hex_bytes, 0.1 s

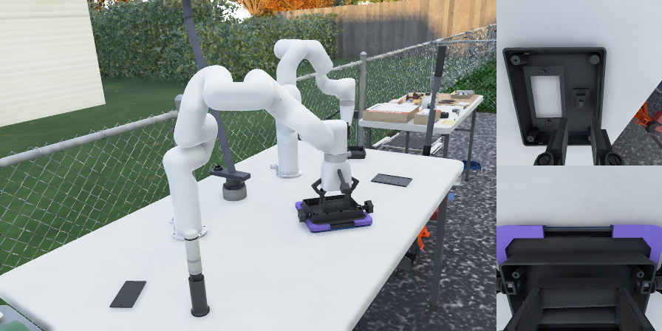R 263 598 1319, 0 100 0, -99 0 -14, 79. L 474 570 2083, -1 100 1, 18 0 98, 26. Camera 677, -2 32 95, 100 7 0

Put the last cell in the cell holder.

800800800800800800000800800800800800800B4D
